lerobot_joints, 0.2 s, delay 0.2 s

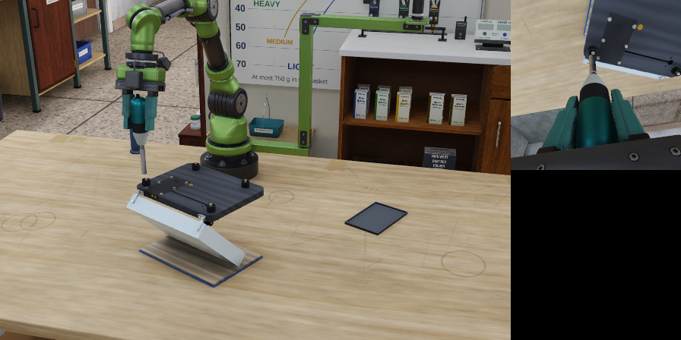R joints 14 19 12 72 -29 88 -29, 492 -47 317, 27 0 -96, 1 100 0, 39. Camera 1824 575 840, -88 -24 -40, -26 97 -1
{"j1.pos": 14.3, "j2.pos": 18.8, "j3.pos": 11.5, "j4.pos": 71.7, "j5.pos": -28.8, "j6.pos": 88.1, "j7.pos": -28.9, "grip.pos": 42}

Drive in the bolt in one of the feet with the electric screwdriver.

{"j1.pos": 14.3, "j2.pos": 18.6, "j3.pos": 11.6, "j4.pos": 73.1, "j5.pos": -28.2, "j6.pos": 86.7, "j7.pos": -28.3, "grip.pos": 31}
